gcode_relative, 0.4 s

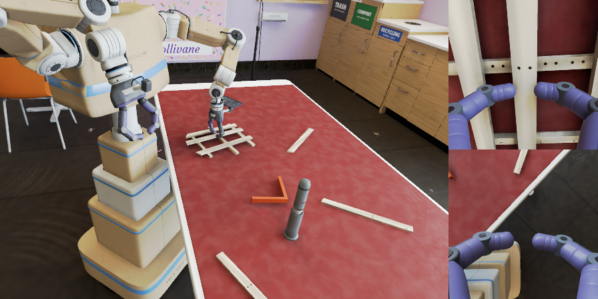R 400 -292 349, 42 -1 -91, -6 -100 -2, 18, tips 0 -18 130, 0 17 131. L 273 294 16, 0 2 -100, 87 -49 -1, 18, tips 0 19 131, 0 -15 131. Base. Camera 870 -774 758, -38 74 -56, 87 49 6

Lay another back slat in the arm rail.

T1 G91 G1 X0.0 Y0.0 Z0.0 A0.0 B0.0 C0.0 S18.1
T2 G91 G1 X-0.4 Y-0.2 Z-4.1 A0.0 B0.0 C0.0 S15.0
T2 M100 (thumb) 0.0 9.5 4.0
T2 M100 (index) 0.0 -13.8 6.6
